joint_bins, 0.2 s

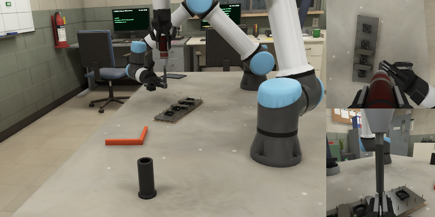R joints 6 44 83 47 40 8, 497 -55 107, -70 70 -10, 71 71 -1, 2. L joints 35 16 80 96 90 -65, 480 -39 292, 0 -1 -100, 98 -17 0, 36. Camera 209 1367 463, 19 -93 -31, -98 -18 -5

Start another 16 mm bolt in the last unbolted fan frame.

128 128 128 128 128 128 3 128 128 130 130 128 128 80
